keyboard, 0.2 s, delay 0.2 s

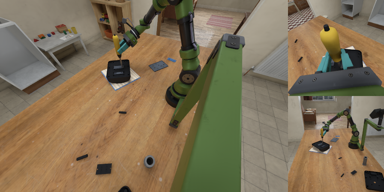R -161 328 605, -76 53 -37, -43 1 90, 34. Camera 537, 0 81 59, 100 0 0

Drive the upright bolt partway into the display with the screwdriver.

> d1 f2 s5 i3 x33
